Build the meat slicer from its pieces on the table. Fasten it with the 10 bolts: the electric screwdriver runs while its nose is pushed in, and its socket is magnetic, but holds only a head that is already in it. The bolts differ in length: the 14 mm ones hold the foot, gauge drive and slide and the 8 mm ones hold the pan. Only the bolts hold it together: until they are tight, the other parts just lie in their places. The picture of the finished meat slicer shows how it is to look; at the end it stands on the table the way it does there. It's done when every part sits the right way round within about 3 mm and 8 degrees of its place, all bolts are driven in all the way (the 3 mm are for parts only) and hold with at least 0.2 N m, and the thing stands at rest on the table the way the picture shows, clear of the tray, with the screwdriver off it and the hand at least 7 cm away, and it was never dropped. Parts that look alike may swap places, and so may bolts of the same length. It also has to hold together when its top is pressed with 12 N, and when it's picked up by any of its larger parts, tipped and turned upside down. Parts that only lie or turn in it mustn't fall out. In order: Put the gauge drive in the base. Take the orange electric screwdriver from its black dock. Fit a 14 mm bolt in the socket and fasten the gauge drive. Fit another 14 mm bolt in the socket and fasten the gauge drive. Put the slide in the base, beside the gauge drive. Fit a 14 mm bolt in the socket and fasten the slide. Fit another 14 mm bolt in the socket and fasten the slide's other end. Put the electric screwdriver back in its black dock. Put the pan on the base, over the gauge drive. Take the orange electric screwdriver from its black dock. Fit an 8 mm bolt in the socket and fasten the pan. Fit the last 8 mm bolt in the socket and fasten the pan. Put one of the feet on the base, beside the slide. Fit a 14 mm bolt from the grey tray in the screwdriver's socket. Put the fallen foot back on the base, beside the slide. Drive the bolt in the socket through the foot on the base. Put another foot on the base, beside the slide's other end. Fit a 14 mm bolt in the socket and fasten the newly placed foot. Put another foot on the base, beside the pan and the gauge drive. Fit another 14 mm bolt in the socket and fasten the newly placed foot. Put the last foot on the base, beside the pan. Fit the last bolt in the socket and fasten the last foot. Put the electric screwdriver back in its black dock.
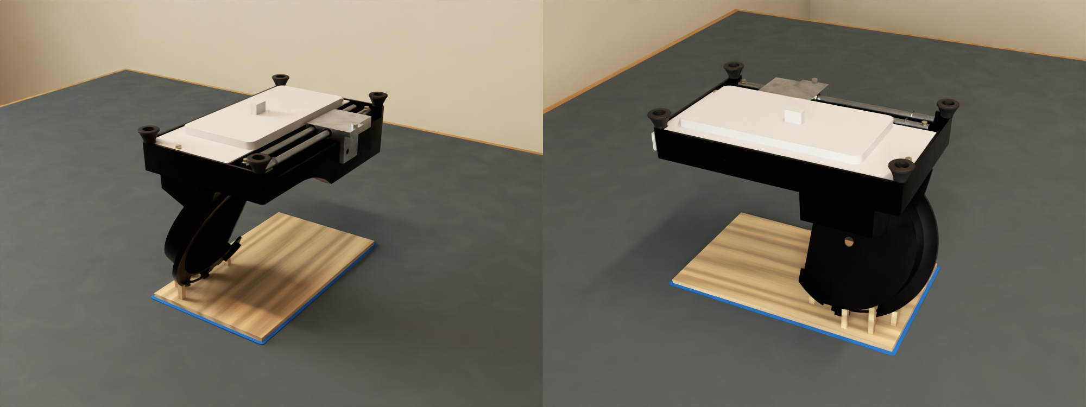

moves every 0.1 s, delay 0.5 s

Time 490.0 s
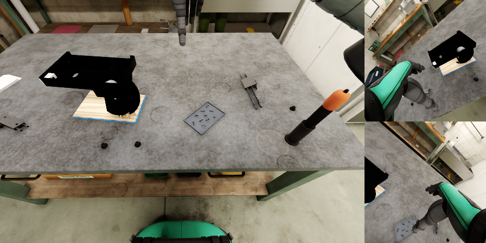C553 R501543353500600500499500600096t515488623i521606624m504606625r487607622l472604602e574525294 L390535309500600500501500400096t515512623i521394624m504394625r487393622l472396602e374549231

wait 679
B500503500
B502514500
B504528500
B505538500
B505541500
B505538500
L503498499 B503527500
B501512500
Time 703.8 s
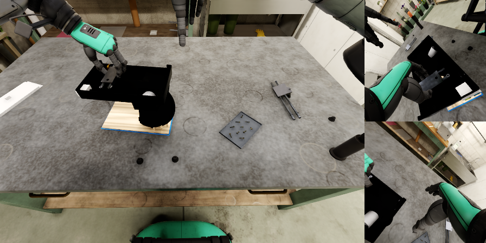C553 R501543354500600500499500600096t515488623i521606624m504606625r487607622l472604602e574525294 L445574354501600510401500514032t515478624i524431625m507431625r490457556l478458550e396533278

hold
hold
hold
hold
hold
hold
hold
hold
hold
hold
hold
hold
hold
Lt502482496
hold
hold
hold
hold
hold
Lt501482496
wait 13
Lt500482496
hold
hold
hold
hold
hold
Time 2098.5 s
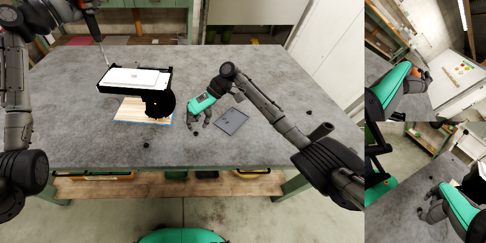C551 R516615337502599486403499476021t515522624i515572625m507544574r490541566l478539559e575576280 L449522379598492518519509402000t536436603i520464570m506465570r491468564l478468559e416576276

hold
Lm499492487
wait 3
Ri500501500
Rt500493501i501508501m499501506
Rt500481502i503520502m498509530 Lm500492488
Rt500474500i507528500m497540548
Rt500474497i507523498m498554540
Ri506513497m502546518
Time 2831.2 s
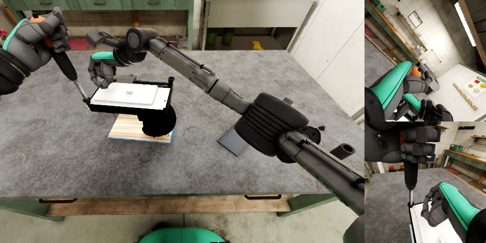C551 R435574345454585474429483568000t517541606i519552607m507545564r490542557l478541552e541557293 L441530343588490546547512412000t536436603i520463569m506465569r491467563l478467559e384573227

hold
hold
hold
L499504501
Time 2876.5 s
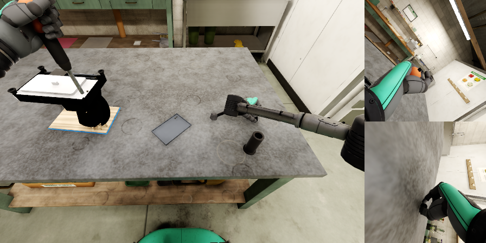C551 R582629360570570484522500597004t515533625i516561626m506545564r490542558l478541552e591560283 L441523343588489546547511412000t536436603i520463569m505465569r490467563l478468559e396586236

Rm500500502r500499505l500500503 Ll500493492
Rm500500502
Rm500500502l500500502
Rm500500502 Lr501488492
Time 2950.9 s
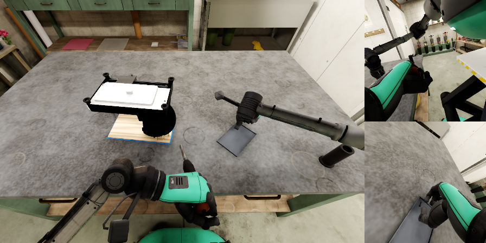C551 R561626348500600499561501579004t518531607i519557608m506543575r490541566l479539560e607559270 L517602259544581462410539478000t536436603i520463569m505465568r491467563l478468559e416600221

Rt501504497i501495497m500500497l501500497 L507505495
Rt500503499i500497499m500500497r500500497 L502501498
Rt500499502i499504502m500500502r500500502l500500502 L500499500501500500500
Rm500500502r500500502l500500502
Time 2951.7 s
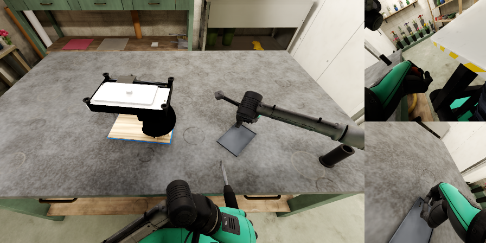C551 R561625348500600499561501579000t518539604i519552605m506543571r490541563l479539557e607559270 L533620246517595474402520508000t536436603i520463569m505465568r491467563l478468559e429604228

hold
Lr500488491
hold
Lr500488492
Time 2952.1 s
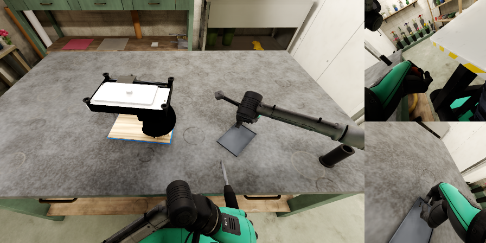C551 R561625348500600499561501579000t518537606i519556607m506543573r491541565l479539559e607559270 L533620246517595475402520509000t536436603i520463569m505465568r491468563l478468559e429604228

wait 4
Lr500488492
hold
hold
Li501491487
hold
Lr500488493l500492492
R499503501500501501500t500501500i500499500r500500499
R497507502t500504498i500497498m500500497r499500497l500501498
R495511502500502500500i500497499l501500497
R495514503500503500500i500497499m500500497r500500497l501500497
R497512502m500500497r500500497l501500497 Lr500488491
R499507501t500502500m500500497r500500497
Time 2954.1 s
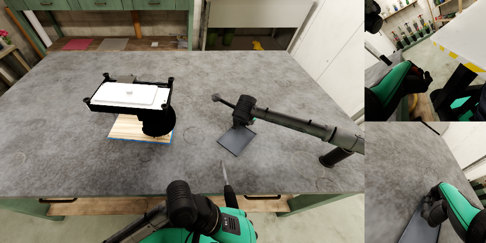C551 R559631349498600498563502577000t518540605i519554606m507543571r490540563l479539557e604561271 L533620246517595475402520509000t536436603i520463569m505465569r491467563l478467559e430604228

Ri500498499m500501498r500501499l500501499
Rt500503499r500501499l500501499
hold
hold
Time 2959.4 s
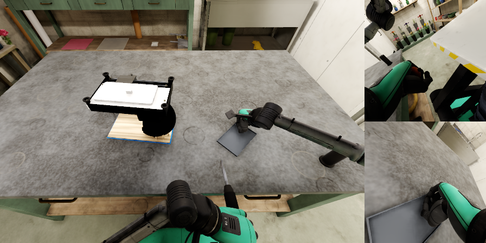C551 R562633347499600498512502599000t517541606i520552607m507544564r490542558l478541552e612565258 L533619246517595475402520509000t536436603i520463569m505465569r491467563l478467559e430604229

R500457500499468500500i500497498 Lr500489491
R501454501499462500500
R502465503500459500500i501498499m500500502r500500501l501499501
R502481505500459500500t500500499i500500499m500499505r500500502l501499504
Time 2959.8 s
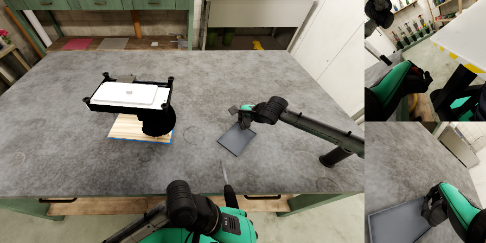C551 R563623347500600498501502600000t517541606i519552608m507544564r490542558l478541552e615560257 L533619246517595475402520509000t536436603i520463569m505465569r491467563l478467559e430604228

R502504506499459501500t500497500i499503500r500499507l501497504
R500525505499459501500i499504500m499500507r499500505l500499505
R499537503500460500500t500497501
R499538501500463500500m500500502r500500502l500500503
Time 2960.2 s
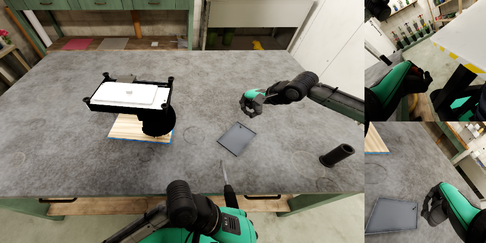C551 R563607347502600498457503590000t517541606i519552608m507544565r490542558l478541552e618553256 L533619246517595475402520509000t536436603i520463569m505465569r491467563l478468559e430604229

R499532499500471500500m500500501r500499502
R499523499500480500500t500499500
R500512499501489499500
hold
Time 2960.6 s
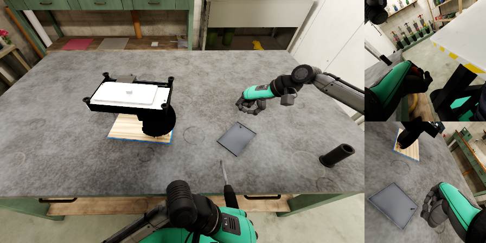C551 R564612349503600498413503550000t517539606i519556608m506543572r490541564l479539558e615555261 L533619246517595475402520509000t536436603i520463569m505465569r491467563l478468559e429604228

hold
hold
hold
hold
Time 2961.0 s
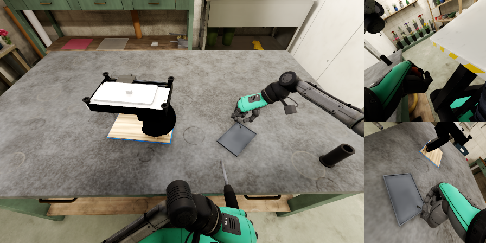C551 R563624349503600499401503514000t517538606i518557608m506543574r490541566l479539560e605562269 L533619246517595475402520509000t536436603i520463569m505465569r491467563l478468559e430604228

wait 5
Lr500489490
hold
hold
hold
Lr500488492
hold
hold
R500501500
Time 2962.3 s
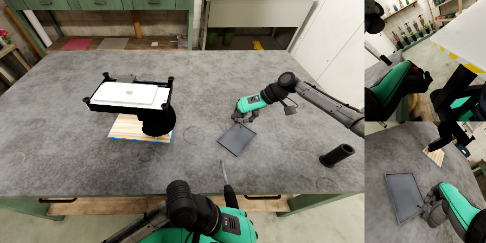C551 R563624349503600500401503512000t517537606i518557608m506543574r490540566l479539560e605562270 L533619246517595475402520509000t536436603i520463569m505465569r491468562l478468559e430604228

R501506500499498500500
R501512501499497500500e494501505 Lr500488492
R501515501500496500500
R501515501500496500500
R501511501
R501506500
R501502500 Lr500488493l501493491
hold
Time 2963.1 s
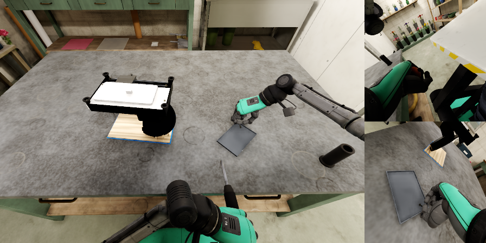C551 R564628349503600499400503509000t517537606i518557608m506543574r490540566l479539560e603562271 L533619246517595475402520509000t536436603i520463569m505465569r491468562l478467559e430604228

hold
hold
Rt500499501 Ll500493491
hold
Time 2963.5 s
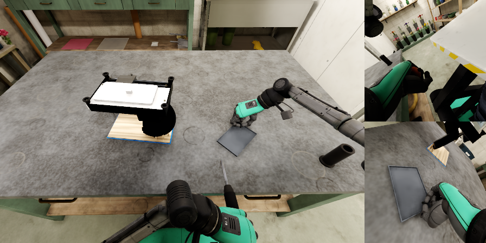C551 R564632350503600499400503507000t517538606i518557608m506543574r490540566l479539560e601564273 L533619246517595475402520509000t536436603i520463569m505465569r491468562l478467559e430604228

hold
hold
Rt501499502
Li502491487
Ll500493492
Rt500499501 Lr500488491
R500501500
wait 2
R500502500
Rt499499500
Rt499504500i500495500 Li501491487
hold
R500501500t500504500i501495500
Rt500500499i500499499
Rt501502497i501497497m500500498r500500498l500501498
R500502500t500503497m500500497r500500497l501500497
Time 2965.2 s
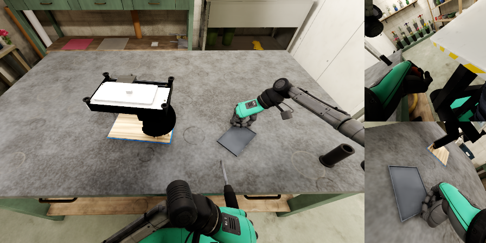C551 R564632350503600499400503507000t518538607i519556608m506543574r490540566l479539560e601564273 L533619246517595475402520509000t536436603i520463569m506465569r491467563l478467559e430604229

Rm500500497
Rt500503499i500497499m500500497r500500497l500500497
Rm500500497r500500497
Rm500500497l500500498 Li501491486
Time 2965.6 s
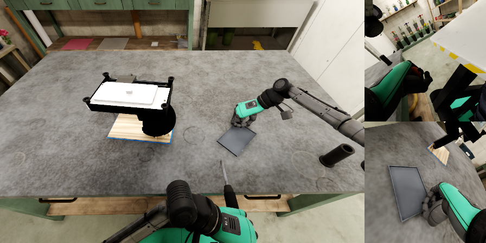C551 R564632350503600499400503507000t518540606i519553608m506543574r490540566l479539560e601564273 L533619246517595475402520509000t536436603i520463569m505465569r491467563l478467559e430604229

Rm500500497r500501497l500501498
Rm500500497
Rr500501498l500501498
Rm500501498r500501498e489522493
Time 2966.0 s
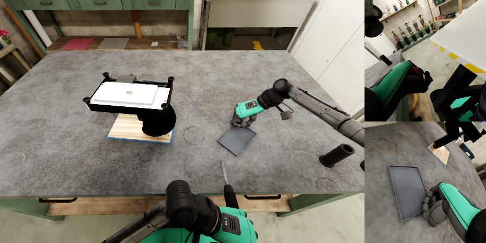C551 R564633350503600499400503507000t518540605i519553607m506543570r490540563l479539557e601564273 L533619246517595475402520509000t536436603i520463569m505465569r491467563l478467559e430604229

Rl500501499
hold
hold
hold
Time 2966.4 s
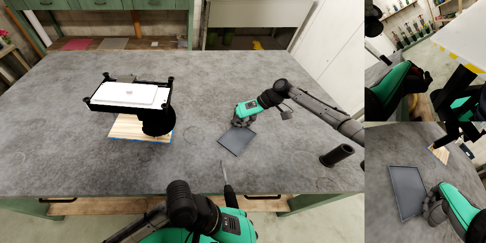C551 R564633350503600499400503507000t518540605i519553607m506544566r490541559l479540554e601564273 L533619246517595475402520509000t536436603i520463569m505465569r491467563l478467559e430604229

Lr500489490
hold
hold
hold
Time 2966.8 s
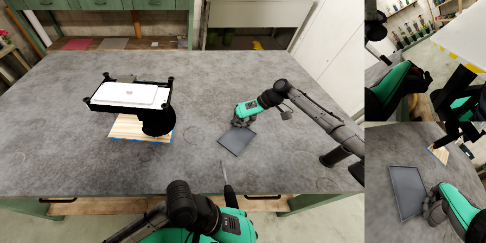C551 R564633350503600499400503507000t518540605i519553608m506545565r490542557l478541552e598570271 L533619246517595475402520509000t536436603i520463569m505465569r491467563l478467559e430604229

R500500500500499499500 Lr500488492
R500499499
R496496498
R491493496501500500500
R482493493501499500500
R471495490500498500500 Lr500488492
R462498487500498500500
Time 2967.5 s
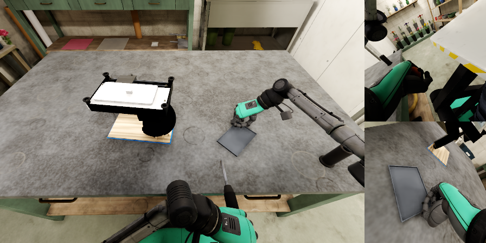C551 R564633350504600499400504506000t518540605i519553608m506545564r490542557l478541552e598570272 L533619246517595475402520509000t536436603i520463569m505465569r491468562l478467559e430604229

R457500485500498500500 Ll500493491
R456501485500497501500
R455501484500497501500i501497498
R461501485500498500500 Lr500488493
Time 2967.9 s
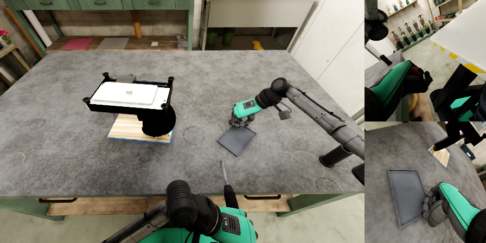C551 R560630348504600500400504505000t518540606i519553608m506545564r490542557l478541552e599570270 L533619246517595475402520509000t536436603i520463569m505465569r491468562l478467559e429604228

R470502488500499500500
R481505492
R491507496
R497506498500499501500
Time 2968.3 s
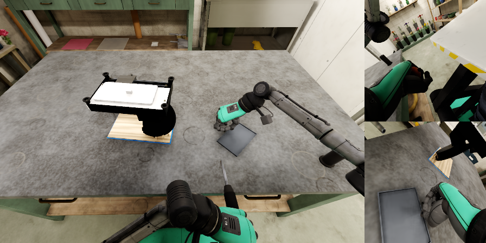C551 R543630342504600500400504501000t518540606i519553608m506545564r490542557l478541552e597573269 L533619246517595475402520509000t536436603i520463569m505465569r491468562l478467559e430604229

R499504499500499500500
R499502499t500501500i500499499
Rt500499500i500501500
hold
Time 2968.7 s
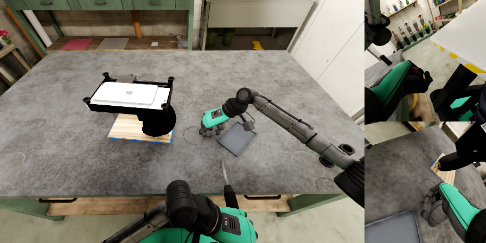C551 R529632337504600500400504499000t518540606i520553608m506545564r490542557l478541552e594576270 L533619246517595475402520509000t536436603i520463569m505465569r491467563l478468559e430604229

Rt501498500i500502500
R500498500
R500494501t500499500 Lr500488491
R499489505i500502501m500500502r500500501l500500501
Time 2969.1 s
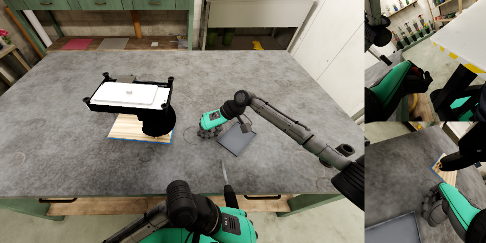C551 R528633337504600500400504499000t517540605i519553608m506545564r490542557l478541552e593577270 L533619246517595475402520509000t536436603i520463569m505465569r491467563l478467559e430604229

R498486510t500500501m500499505r500500502l500500503
R498489509t500499501i499501500m500500506r500498506l501498505
Rm500500506
Rm500500505r500500504l500500502
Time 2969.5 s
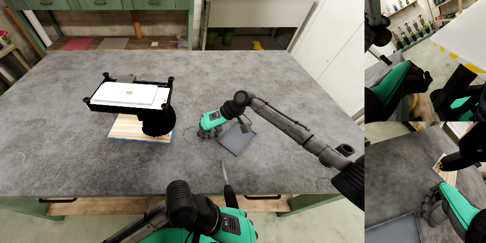C551 R528633337504600500400504498000t518539605i519554607m506545564r490542557l478541552e593577270 L533619246517595475402520509000t536436603i520463569m505465569r491467563l478467559e430604228

Rm500500502r500500502l500500502
Rm500500502r500500502
Rr500500502
Rl500500501
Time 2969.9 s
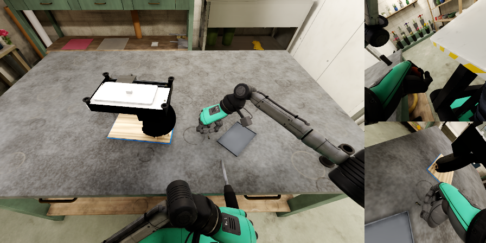C551 R528629340504600500400504498000t518538606i519556608m506544569r490541560l478541555e592575272 L533619246517595475402520509000t536436603i520463569m505465569r491467563l478468559e430604228

Rr500500501
hold
hold
hold
hold
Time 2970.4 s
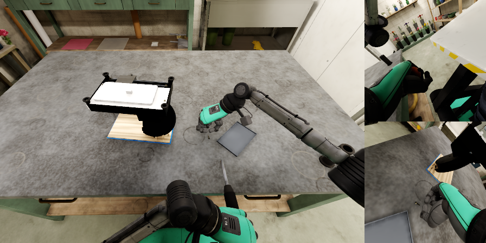C551 R527629340504600500400504499000t518537606i519557608m506544574r490541566l478540559e592575272 L533619246517595475402520509000t536436603i520463569m505465569r491467563l478468559e430604228

hold
hold
hold
hold
hold
hold
Lm499491491
hold
hold
hold
Lm500491492
hold
hold
hold
Lr500489491
hold
hold
hold
hold
hold
hold
Lm500491492r500488492
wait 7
R500501500t500503500i501496500 L500499502l500493492
R500504500500498500500t500504500 L500501510499499499500
R500507499500497501500t500504500i501495500e498499502 L501503521496498499500r500488493
R500509499500497501500t500499500i499500500 L501504534493497498500
R501509500500498500500t500502498i500497498m500500499r500500499l501500499 L501506543492497498500
R500507500t500504498i500496498m500500497r500500497l501500497 L500509546491497498500
R500503500500499500500i501496498 L500509543493497498500e505495528
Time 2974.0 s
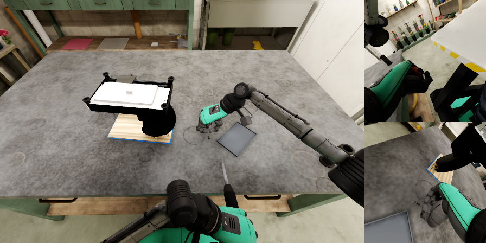C551 R528629340504600500400504498000t518539606i519555608m506544574r490540566l478540559e592575272 L533620247517595474402520508000t536436603i520463569m505465568r491468562l478468559e430604229

R500501499m500500497r500500497l500500497 L500509534496497499500i502491486e501494526
Rm500500497r500500497l500500498 L500508525498498499500e498494521
Rm500500497r500500497l500500498 L500506515l500493491
Rt501503498m500500497r500500497l500501498 L499503508e496496510
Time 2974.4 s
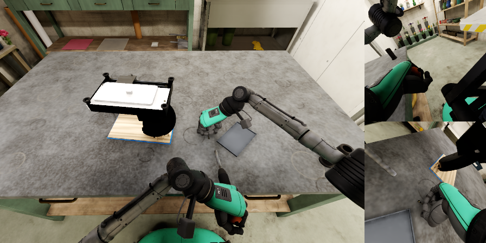C551 R528633340503600500400503494000t517541606i519552607m506544573r490540565l479540558e590576273 L534623264521590462403523501000t536436603i520463569m505465569r491468562l478467559e434604238

Rm500500497r500501497l500501498
Rm500500497l500501498
Rm500500497
Rm500501498r500501499
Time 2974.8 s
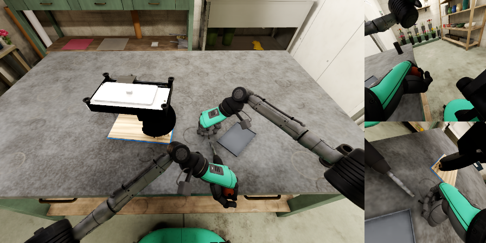C551 R528634340503600500400503494000t517541606i519552607m507544570r490540561l479540555e590576272 L534627275523587458403525497000t536436603i520463569m505465569r491468562l478467559e434602246

Li501491486
hold
hold
hold
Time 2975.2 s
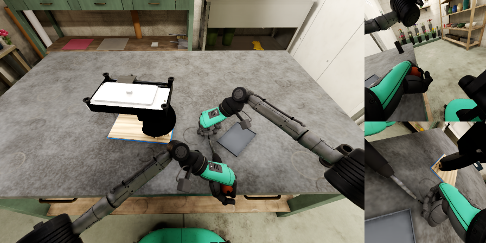C551 R528634340503600500400503494000t518541606i520552607m507544566r490541558l479541553e590576272 L534627276524587458403525497000t536436603i520463569m505465569r491468562l478467559e433601248

hold
Lr500487493
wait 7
R500500500
hold
hold
R500501500 L500499501501500501500
hold
L500499500
hold
hold
hold
hold
